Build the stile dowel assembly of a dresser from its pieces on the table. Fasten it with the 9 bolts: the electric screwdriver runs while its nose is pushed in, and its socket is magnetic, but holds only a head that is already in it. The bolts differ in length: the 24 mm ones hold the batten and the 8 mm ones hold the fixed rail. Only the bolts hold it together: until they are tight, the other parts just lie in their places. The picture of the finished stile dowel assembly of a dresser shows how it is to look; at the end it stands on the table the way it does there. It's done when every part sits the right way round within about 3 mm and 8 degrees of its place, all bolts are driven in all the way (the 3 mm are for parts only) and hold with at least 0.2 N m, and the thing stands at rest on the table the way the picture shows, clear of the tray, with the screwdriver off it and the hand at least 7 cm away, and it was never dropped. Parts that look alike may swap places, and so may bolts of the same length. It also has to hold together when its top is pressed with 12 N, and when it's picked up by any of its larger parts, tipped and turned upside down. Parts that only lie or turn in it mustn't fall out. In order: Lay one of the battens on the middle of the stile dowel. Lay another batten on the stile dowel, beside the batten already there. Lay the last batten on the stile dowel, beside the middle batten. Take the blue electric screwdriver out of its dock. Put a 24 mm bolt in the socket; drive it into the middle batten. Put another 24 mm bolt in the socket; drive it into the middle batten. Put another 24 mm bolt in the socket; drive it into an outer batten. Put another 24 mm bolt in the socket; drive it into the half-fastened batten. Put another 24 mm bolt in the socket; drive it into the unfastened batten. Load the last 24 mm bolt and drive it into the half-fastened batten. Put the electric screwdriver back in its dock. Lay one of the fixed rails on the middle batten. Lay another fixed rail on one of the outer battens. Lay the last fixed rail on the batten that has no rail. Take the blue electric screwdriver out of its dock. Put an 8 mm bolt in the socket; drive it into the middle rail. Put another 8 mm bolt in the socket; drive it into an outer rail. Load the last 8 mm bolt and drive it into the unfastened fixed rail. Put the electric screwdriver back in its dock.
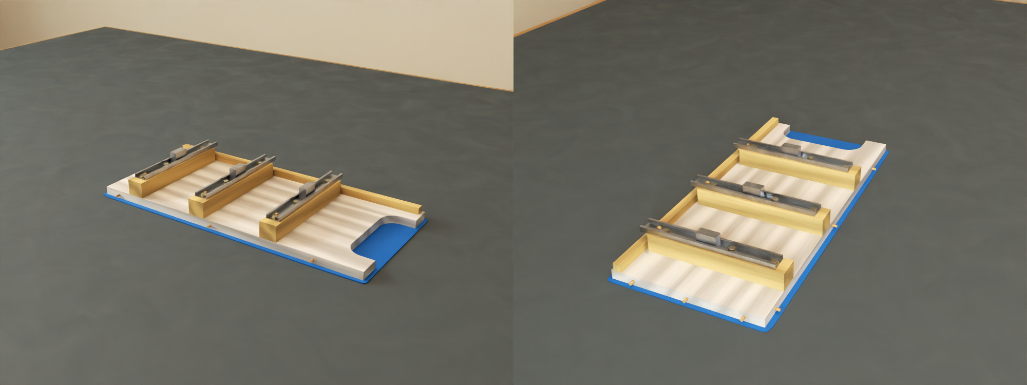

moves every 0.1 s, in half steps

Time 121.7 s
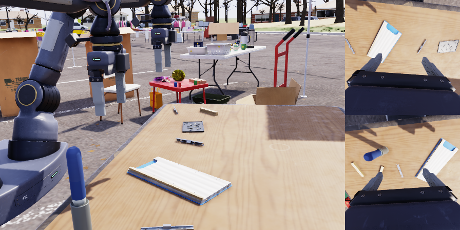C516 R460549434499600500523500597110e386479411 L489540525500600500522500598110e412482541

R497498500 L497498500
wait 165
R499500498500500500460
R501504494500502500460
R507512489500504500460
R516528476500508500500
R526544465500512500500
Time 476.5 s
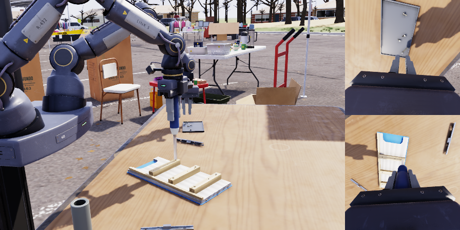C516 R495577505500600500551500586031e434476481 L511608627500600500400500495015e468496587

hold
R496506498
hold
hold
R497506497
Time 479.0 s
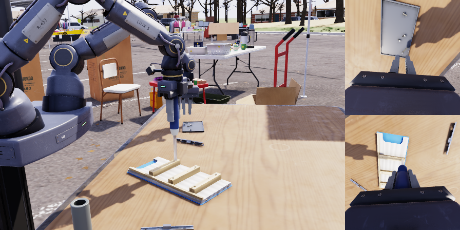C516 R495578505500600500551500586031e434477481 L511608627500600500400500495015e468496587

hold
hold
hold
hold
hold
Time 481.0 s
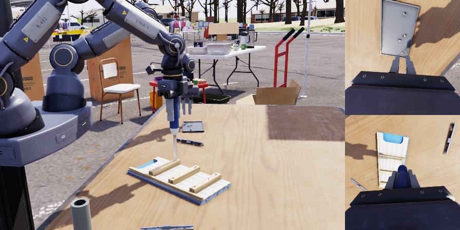C516 R495578505500600500550500586031e433476483 L511608627500600500400500495015e468496587

R497494497500492500500
R497488497500494500500
R499484498
hold
hold
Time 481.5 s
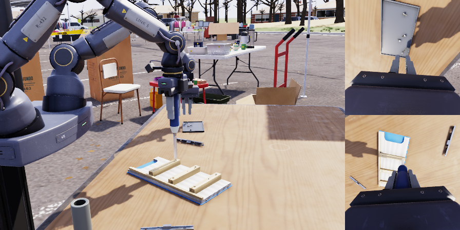C516 R495576505500600500547501588031e433475482 L511608627500600500400500495015e468496587

hold
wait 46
R496494498 L497500500
R496490498 L499504498
R497484500 L499510498
R497476500 L499520498
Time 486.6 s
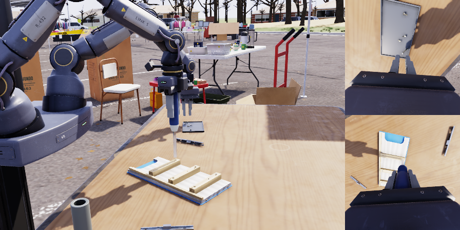C516 R495574505500600500547500588031e432475482 L511609627500600500400500495015e469497587

R497474500 L497526500
R497476500 L497528500500502500500
R499486498 L499522498
R499492498 L500518497
L499512498
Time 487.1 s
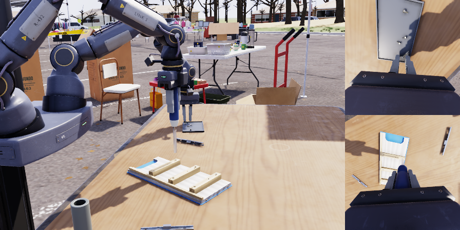C516 R495571505500600500547500588031e431473481 L511616627500600500400500496015e470501589

L497508500
L497506500
hold
L499500498
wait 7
L499498498
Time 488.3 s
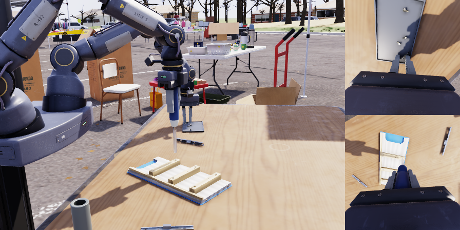C516 R495571505500600500547500588031e431473481 L511618627500600500400500496015e471503589

L502498499
L506500498
L510500499
L514498498
L517498499
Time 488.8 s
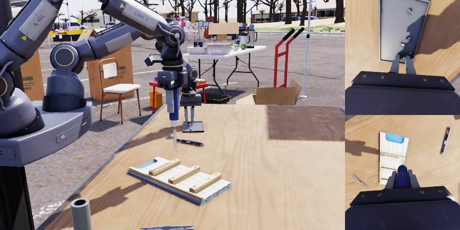C516 R495571505500600500547500588031e431473481 L513618627500600500400500496015e472504589

L516498500
L508498501
L504496499
L499492498
L499486498502498499500
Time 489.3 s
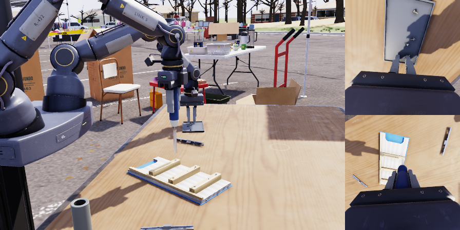C516 R495571505500600500547500588031e431473481 L516617627500600500400500496015e472506589

L496480498502494499494
L495480497500482500500
L495480497500466500500
L496482498500448500504
L493484498500436500500
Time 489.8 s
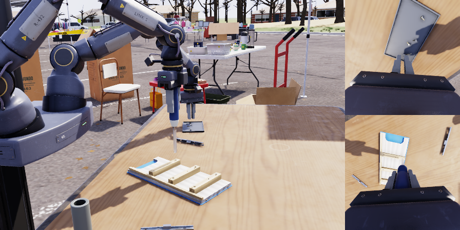C516 R495571505500600500547500588031e431473481 L515613626500600500405500468009e472503586

L492488496500430500500
L491490495500428500500
L493490495500428500500
L492492496500426500500
L492492496500428500500
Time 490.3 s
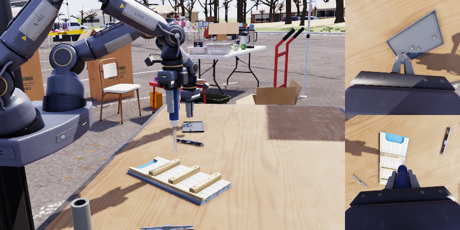C516 R495571505500600500547500588031e431473481 L514611626500600500439500421009e472503581

L492492496500428500500
L493492495500428500500e507512474
L493492495500428500500
L492494496500428500500
L492494496500428500500
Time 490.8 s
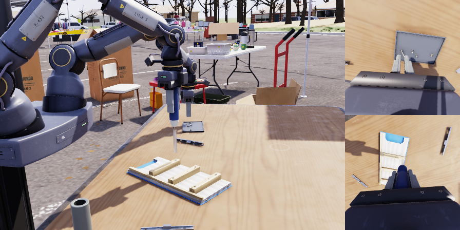C516 R495571505500600500547500588031e431474481 L512610625500600500506500400009e474504575

L492496496500432500500
L492494496500440500500
L495496497500454500500
L496496498501470502500
L496498498501484502500
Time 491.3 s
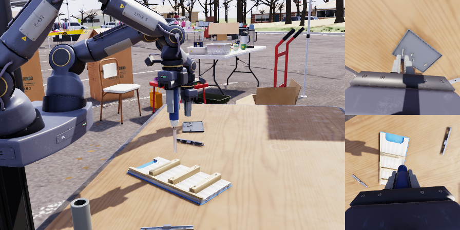C516 R495571505500600500547500588031e431474481 L511609624499600500547500412009e474505572

hold
hold
hold
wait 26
L499500498
L499506498
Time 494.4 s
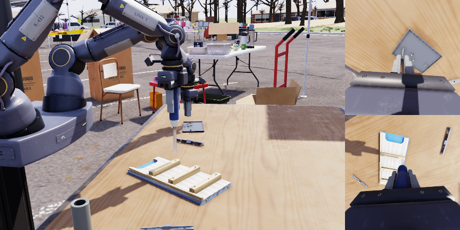C516 R495571505500600500547500588031e431474481 L511609624499600500548501412009e474506572

L497514497
L496522498
L496526498
L497528497500502497500
L499522496
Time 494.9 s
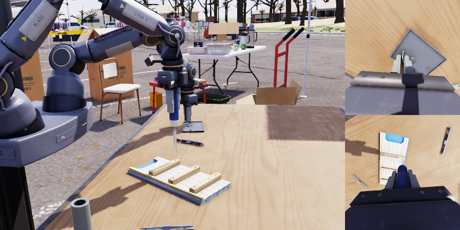C516 R495571505500600500547500588031e431474481 L511616624500600500547500412009e475509573

L499516498
L497510500
L497508500
L497504500
L499502498
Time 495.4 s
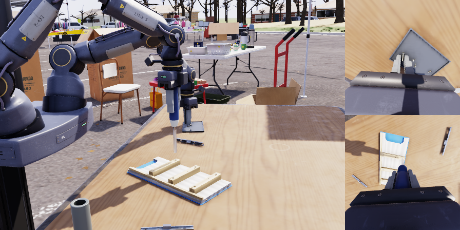C516 R495571505500600500547500588031e431474481 L511619624500600500547500412009e476511573

hold
hold
hold
hold
hold
hold
L497498500
L497500500
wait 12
L499500498500500500497
hold
hold
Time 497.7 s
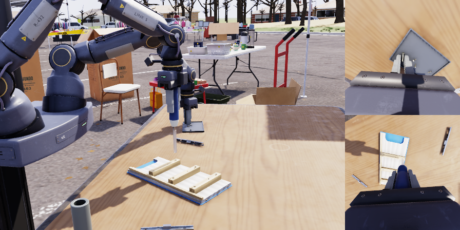C516 R495571505500600500547500588031e431474481 L511619624500600500547500412005e476512574

L499500498500500500504
L499500498500500500497
hold
hold
L499500498500500500504
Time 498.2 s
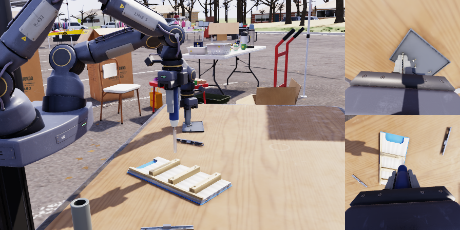C516 R495571505500600500547500588031e431474481 L511619624500600500547500412002e476512573

hold
L496500498500500500504
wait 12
R497496500
R495492504 L497494500
R493484511500498500500 L499488498
